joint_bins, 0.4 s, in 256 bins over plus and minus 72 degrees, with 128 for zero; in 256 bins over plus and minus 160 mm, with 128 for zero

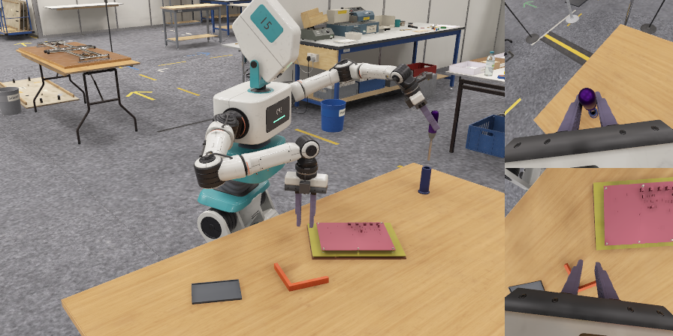R joints 73 69 -66 115 -92 100 -61, 400 -331 148, 0 0 -100, 96 26 0, 29. L joints 115 51 -106 81 -103 72 -128, 658 396 300, 55 20 -81, 34 -94 0, 32. Torso joints 324. Base. Camera 936 -1649 925, -45 81 -38, 88 48 -2

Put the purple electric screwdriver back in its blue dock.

128 128 128 128 128 128 128 58 125 129 127 131 126 125 131 1 128 128 128 128
